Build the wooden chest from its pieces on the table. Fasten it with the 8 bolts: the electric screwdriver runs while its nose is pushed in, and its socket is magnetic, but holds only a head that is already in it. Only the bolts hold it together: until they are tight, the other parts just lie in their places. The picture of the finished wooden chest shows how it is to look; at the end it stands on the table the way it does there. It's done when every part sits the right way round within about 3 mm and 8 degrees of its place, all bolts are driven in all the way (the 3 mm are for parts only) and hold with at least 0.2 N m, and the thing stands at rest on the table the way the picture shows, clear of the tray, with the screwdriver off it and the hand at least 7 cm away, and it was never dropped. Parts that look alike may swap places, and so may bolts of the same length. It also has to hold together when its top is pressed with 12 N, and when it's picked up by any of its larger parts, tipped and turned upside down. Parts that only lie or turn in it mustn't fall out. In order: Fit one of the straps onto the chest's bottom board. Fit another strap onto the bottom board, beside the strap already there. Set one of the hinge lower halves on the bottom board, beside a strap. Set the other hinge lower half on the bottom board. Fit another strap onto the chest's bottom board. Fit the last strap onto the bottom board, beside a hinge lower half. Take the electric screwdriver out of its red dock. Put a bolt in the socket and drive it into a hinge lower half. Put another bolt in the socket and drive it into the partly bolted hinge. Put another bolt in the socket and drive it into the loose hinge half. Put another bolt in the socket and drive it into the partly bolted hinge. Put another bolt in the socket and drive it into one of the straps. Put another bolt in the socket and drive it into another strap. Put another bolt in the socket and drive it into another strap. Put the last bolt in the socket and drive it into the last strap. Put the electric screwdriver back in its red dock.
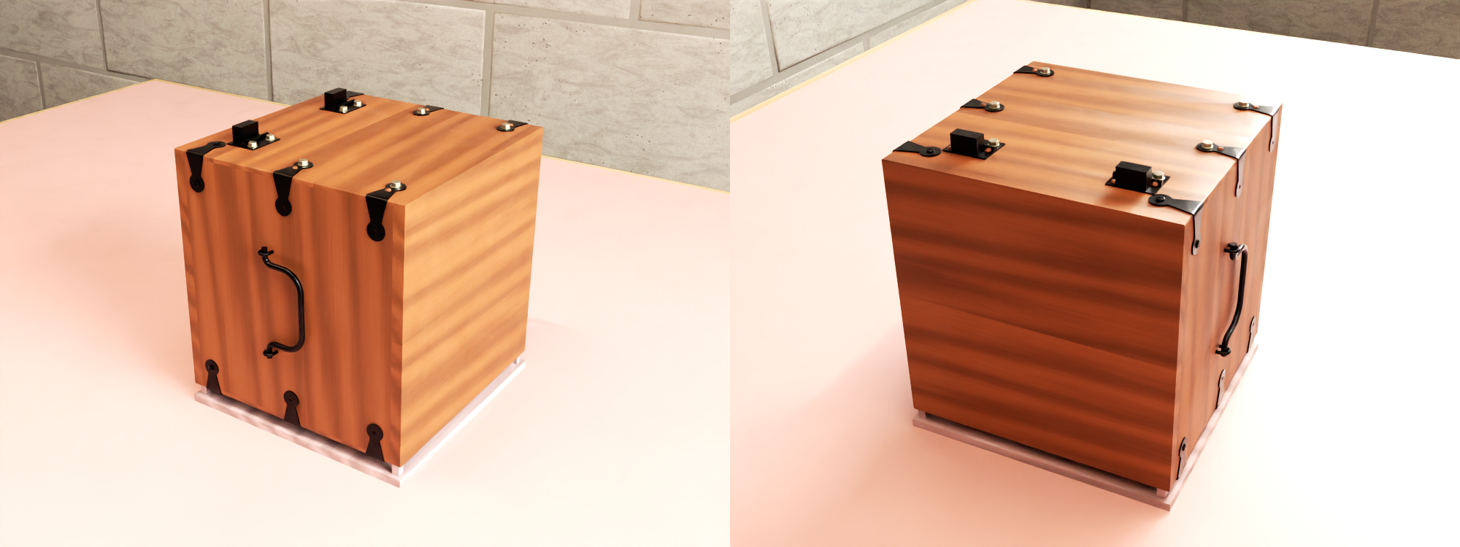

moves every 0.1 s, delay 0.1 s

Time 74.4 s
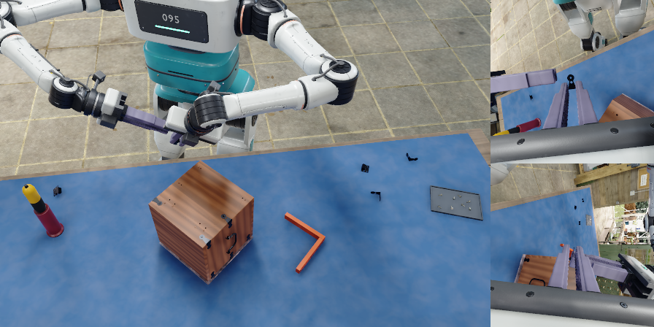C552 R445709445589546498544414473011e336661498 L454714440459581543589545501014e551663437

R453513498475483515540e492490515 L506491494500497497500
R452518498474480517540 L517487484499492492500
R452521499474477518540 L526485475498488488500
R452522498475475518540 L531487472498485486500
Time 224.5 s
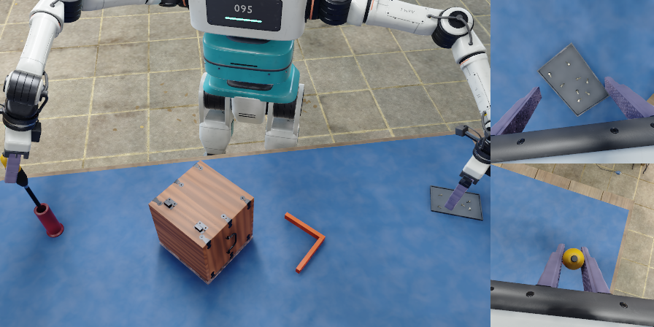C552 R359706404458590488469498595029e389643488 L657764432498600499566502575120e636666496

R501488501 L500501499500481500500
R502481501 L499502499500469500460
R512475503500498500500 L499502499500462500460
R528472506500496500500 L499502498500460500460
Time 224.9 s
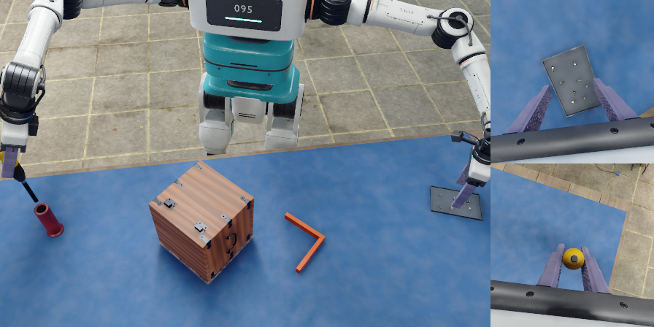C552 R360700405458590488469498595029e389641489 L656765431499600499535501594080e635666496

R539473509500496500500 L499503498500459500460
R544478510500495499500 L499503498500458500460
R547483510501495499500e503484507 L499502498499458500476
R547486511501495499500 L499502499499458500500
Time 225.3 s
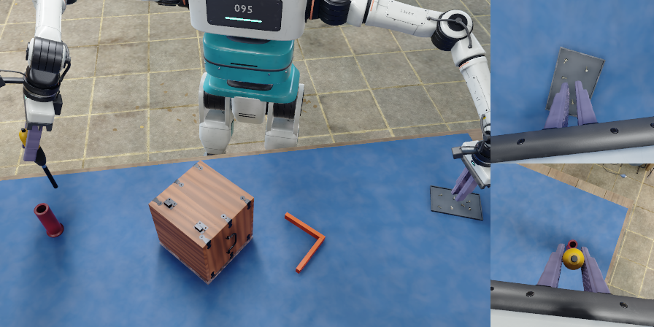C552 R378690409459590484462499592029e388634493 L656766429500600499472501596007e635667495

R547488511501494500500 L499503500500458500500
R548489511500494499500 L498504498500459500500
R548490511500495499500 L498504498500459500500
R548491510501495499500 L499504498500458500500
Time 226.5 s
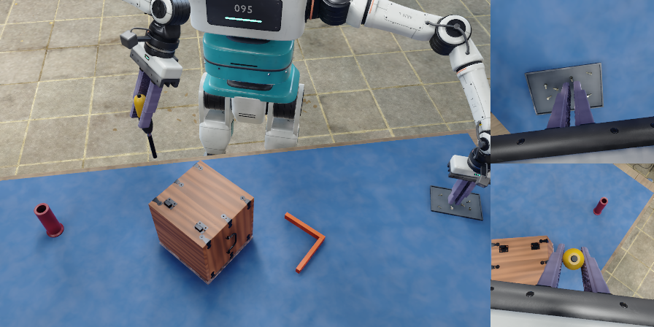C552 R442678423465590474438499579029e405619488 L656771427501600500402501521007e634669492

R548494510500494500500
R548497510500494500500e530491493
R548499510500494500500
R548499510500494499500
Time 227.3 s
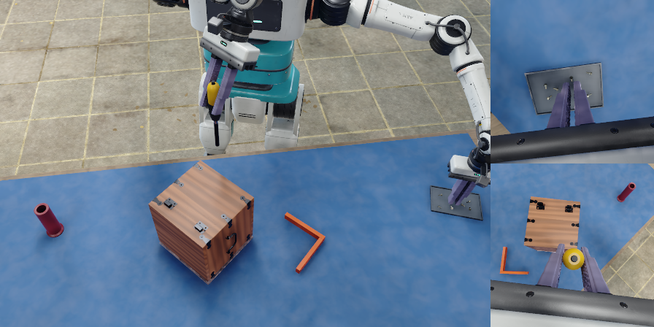C552 R481677431469590469427498568029e430614481 L656771427501600500402501521007e634669492

R506505502500499500500
R502502501
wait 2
R500499500
hold
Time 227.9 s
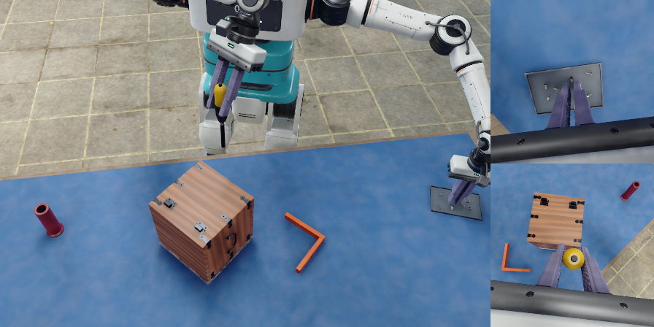C552 R483679432470590468426499567029e433614480 L656771427501600500402501521007e634669492

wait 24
L500502501
L500504501500501500500
L500506500500502500500
L501508500e498499494
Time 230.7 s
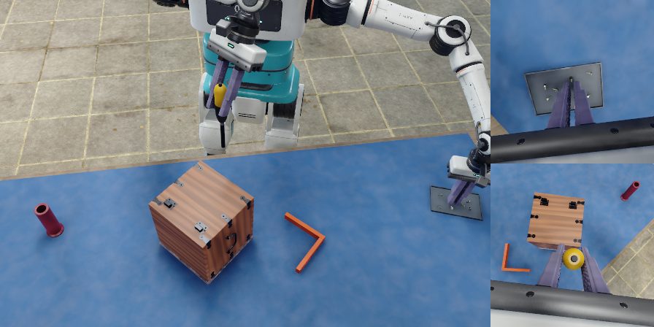C552 R483679432470590468426499567029e433614480 L656772427501600500403501522007e634669492

L501508500500501500500
L500506499
L499504500
L500502500
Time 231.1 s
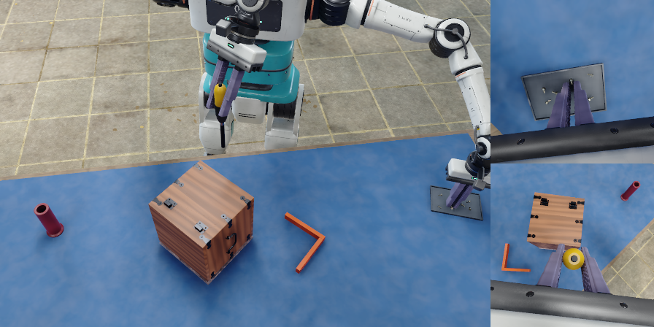C552 R483679432470590468426499567029e433615480 L656775427501600500403501524007e633669490

L500502499
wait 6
L500502499500500500493
hold
hold
hold
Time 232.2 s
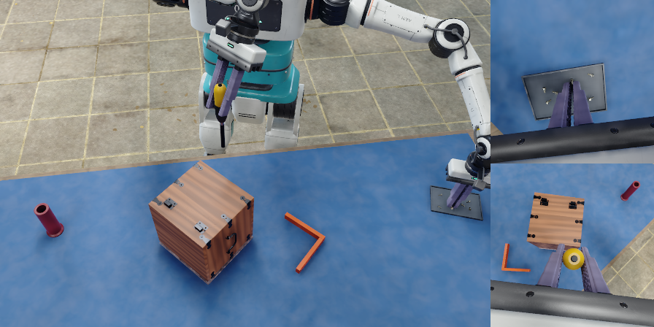C552 R483679432470590468426499567029e433615480 L656775427501600500403501523001e633670489

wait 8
L500502500500500500514
L500502500500500500507
hold
hold
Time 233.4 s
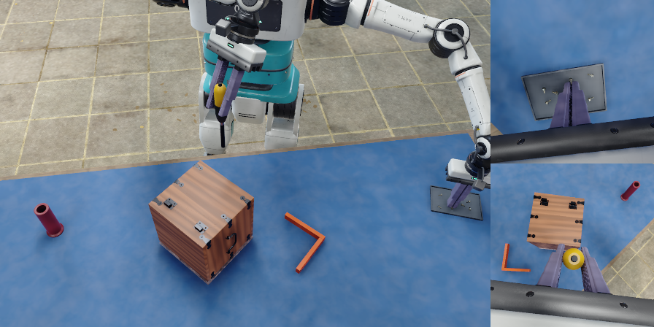C552 R483679432470590468426499567029e433615480 L656775427501600500403501523002e633670489

hold
hold
hold
hold
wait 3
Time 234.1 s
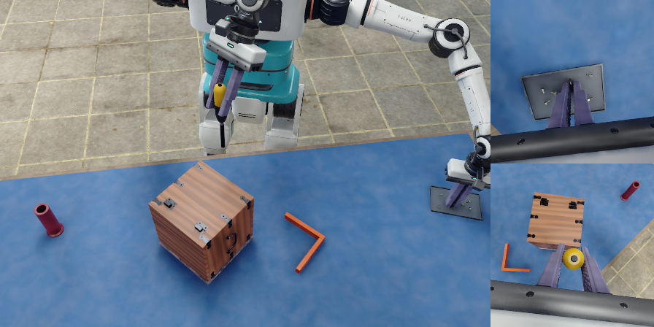C552 R483679432470590468426499567029e433615480 L656775427501600500403501524007e633669489

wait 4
L501502499
L501502497
hold
hold
hold
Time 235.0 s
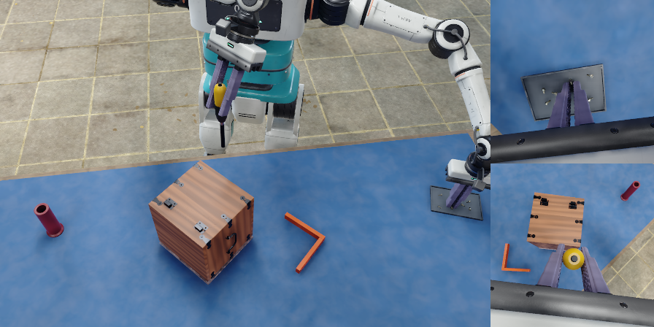C552 R483679432470590468426499567029e433615480 L656775427501600500403501523007e633670489

hold
hold
L500502499499500500493
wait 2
L500502499
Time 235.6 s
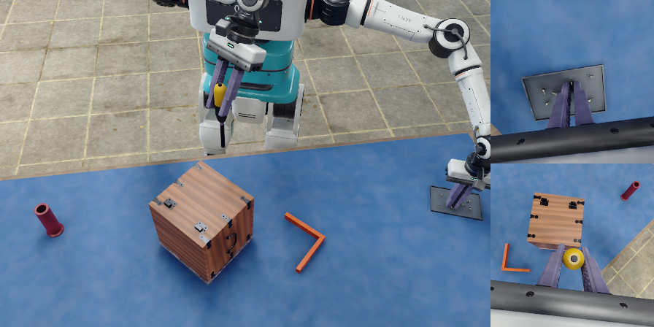C552 R483679432470590468426499567029e433615480 L656775427501600499403501523005e633670489

hold
hold
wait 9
L500500499
L501496499
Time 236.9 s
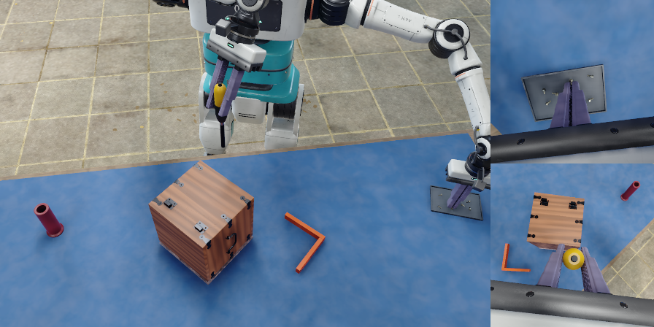C552 R483679432470590468426499567029e433615480 L656775427501600499403501523002e633670489

L496487499500502501500
L488477500501504503500
L473474501502507506500
L459478502503512509500
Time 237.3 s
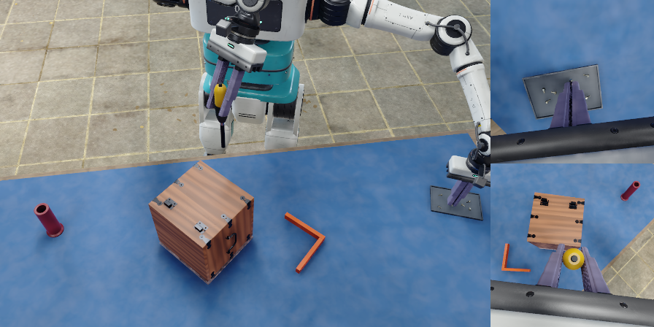C552 R483679432470590468426499567029e433615480 L653769426499600500404499526002e634668492

L452482501503514511500
L450484500503515512500
L450485501502515512500
L449485502501515513500
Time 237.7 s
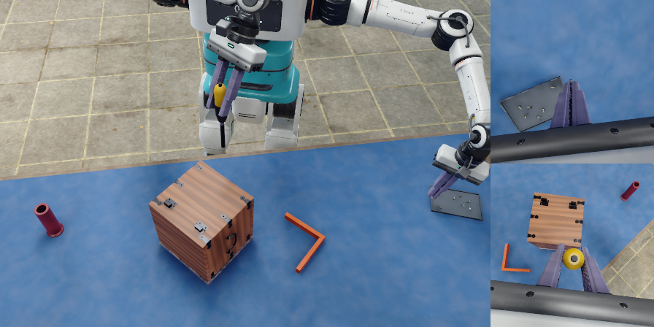C552 R483679432470590468426499567029e433615480 L633761427485599505412484545002e635666494

L450486502501514514500
L450487500500514514500
L450488499499514513500
L450488501498514513500
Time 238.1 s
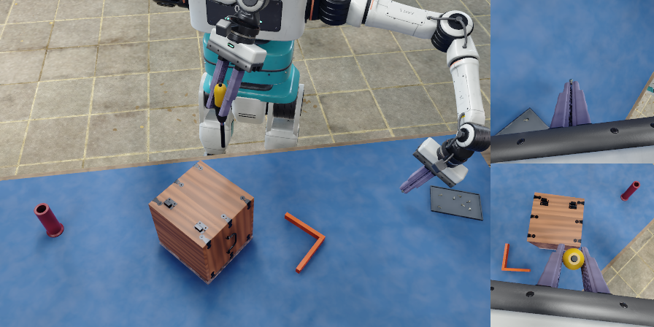C552 R483679432470590468426499567029e433615480 L610754427467594511429468563002e634666492

L450489502498514514500
L451489502498513515500e495499489
L451489502497512514500
L449489501496512514500
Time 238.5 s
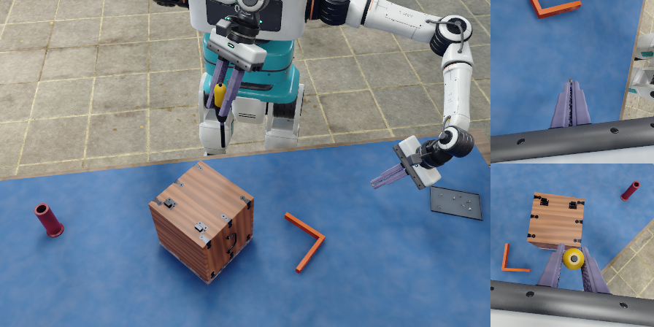C552 R483679432470590468426499567029e433614480 L588749428451586517452458577002e632667487

L448488501495512515500
L448488500495511515500
L448487500495511515500
L450487501494511514500e491504485
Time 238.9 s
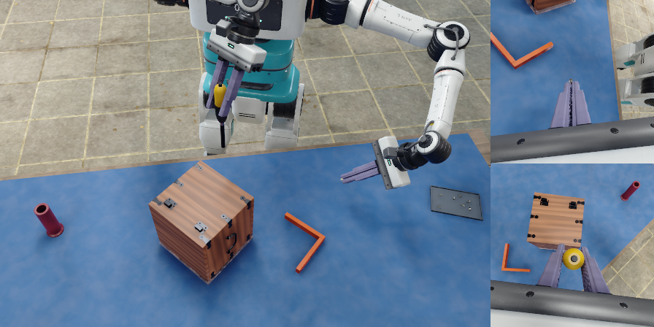C552 R483679432470590468426499567029e433614480 L565743429437575521477456587002e629668482

L450487501493510515500
L450488501493509515500
L450489502493508515500
L451488503493508515500
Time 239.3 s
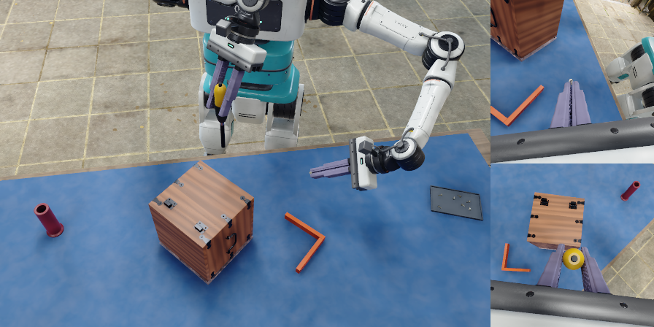C552 R483679432470590468426499567029e433614480 L542737429426562526501463593002e625671475

L451488503493507515500e486509485
L451488502493506515500
L451487502492506514500
L452486502492506514500
